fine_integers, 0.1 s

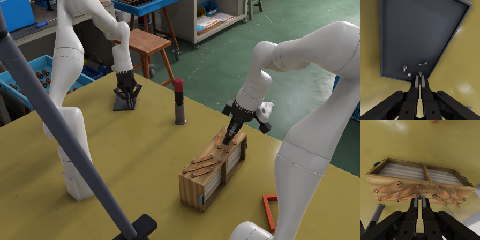R 414 -7 184, -17 29 -94, -94 -34 7, 6. L 491 580 30, -13 -24 -96, 88 -48 0, 3. Camera -348 -544 945, 57 56 -60, 68 -73 -4
41440,-730,18372,-24159,17130,4768,587,49071,57984,3010,25611,15165,-3563,258

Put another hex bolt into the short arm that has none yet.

41421,-829,17672,-24158,17125,4763,338,49072,57979,2983,25613,15164,-3566,353
